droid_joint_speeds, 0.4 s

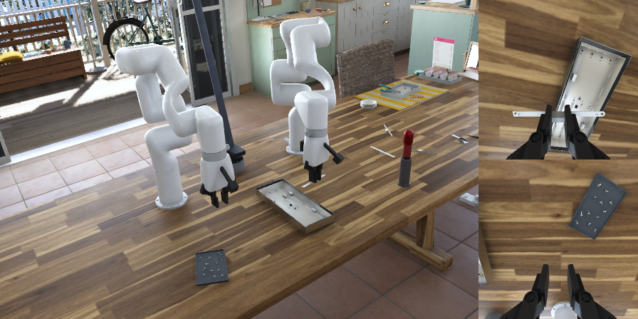R joints -9 -20 14 146 6 53 0, 409 -300 171, 0 0 -100, 0 -100 0, 27. L joints 51 3 -18 132 6 39 42, 446 73 131, 6 -9 -99, 22 -97 10, 17. Camera 1476 -857 920, -76 46 -46, 55 83 -8

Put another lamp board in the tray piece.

[0.00, 0.00, 0.00, 0.00, 0.00, 0.00, 0.00, 0.70, 0.30, 0.49, -0.17, -0.49, 0.19, 0.17, 1.26, 0.90]
